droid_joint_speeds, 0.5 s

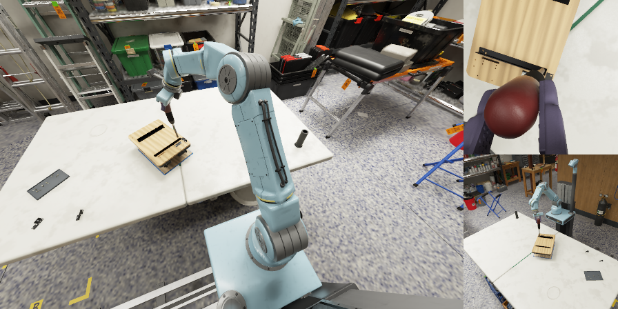R joints 0 37 25 73 -12 59 122, 677 222 313, 26 41 -88, 85 -52 1, 34. Torso joints 486. Base. Camera 11 159 707, 59 -21 -78, -34 -94 0

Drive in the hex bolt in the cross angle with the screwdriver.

[0.02, -0.05, 0.01, 0.10, 0.05, -0.08, 0.03, 0.64, 0.000, 0.000, 0.000, 0.000]
